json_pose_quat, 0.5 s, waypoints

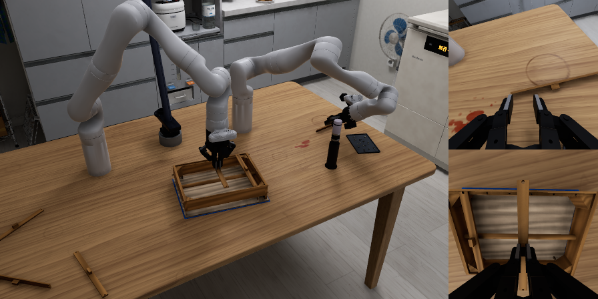R 419 15 137, -5 1 -100, -19 -98 0, 7. L 307 642 68, -76 -9 -64, 5 98 -20, 34. Camera 1466 -515 955, -74 39 -55, 48 88 -1
{"right": {"position": [0.419, 0.015, 0.137], "rotation": [0.002, -0.995, 0.096, 0.027], "gripper": 0.007}, "left": {"position": [0.307, 0.642, 0.068], "rotation": [0.415, -0.066, -0.904, 0.079], "gripper": 0.034}}

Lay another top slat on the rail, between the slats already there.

{"right": {"position": [0.411, 0.045, 0.114], "rotation": [0.003, -0.994, 0.103, 0.026], "gripper": 0.000}, "left": {"position": [0.305, 0.711, 0.044], "rotation": [0.452, 0.049, -0.890, 0.024]}}
